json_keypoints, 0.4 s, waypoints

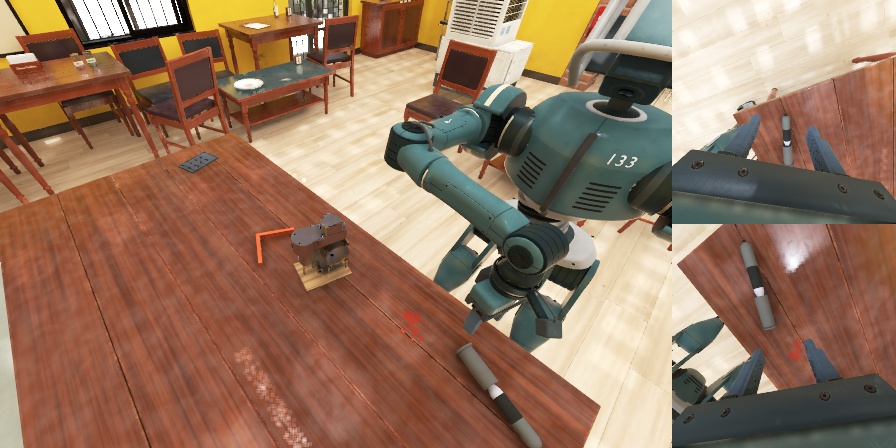R 438 44 239, -1 0 -100, 95 -30 0, 56. L 471 341 277, 0 0 -100, 84 -54 0, 64. Base. Camera 837 65 766, -48 -53 -70, -74 67 1
{"right": {"points": [439.1, 44.5, 358.9, 402.1, 55.6, 239.0, 474.8, 32.9, 238.7]}, "left": {"points": [471.0, 341.7, 396.7, 506.6, 318.7, 276.8, 436.4, 364.3, 276.5]}, "base": [0.0, 0.0, 0.000]}

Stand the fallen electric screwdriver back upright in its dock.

{"right": {"points": [438.7, 44.3, 359.1, 401.8, 55.4, 239.2, 474.5, 32.7, 238.9]}, "left": {"points": [470.5, 341.3, 397.0, 506.1, 318.4, 277.2, 435.9, 364.0, 276.8]}, "base": [-5.6, 56.3, 0.000]}
